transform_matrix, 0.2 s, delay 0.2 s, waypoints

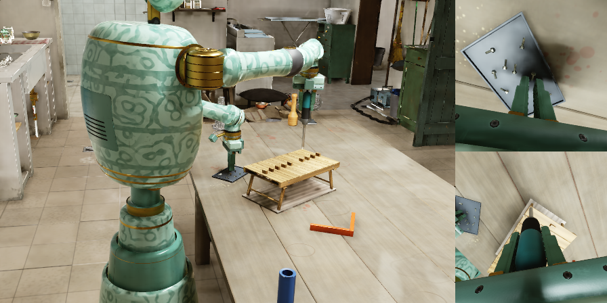R 627 -144 1043, 0 0 -100, 71 -71 0, 31. L 443 61 785, 0 0 -100, 45 89 0, 9. Base. Camera -816 -1275 1507, 64 69 -34, 74 -67 2
right matrix: 0.709 0.705 0.000 0.627 0.705 -0.709 0.002 -0.144 0.001 -0.001 -1.000 1.043; gripper: 0.031
left matrix: -0.893 0.450 0.002 0.443 0.450 0.893 0.004 0.061 0.000 0.004 -1.000 0.785; gripper: 0.009
base: 0.000 0.000 0.000

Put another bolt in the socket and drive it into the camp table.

right matrix: 0.713 0.701 0.007 0.628 0.701 -0.713 -0.001 -0.146 0.004 0.005 -1.000 1.041; gripper: 0.000
left matrix: -0.893 0.449 0.005 0.443 0.449 0.893 0.003 0.060 -0.003 0.005 -1.000 0.785; gripper: 0.012
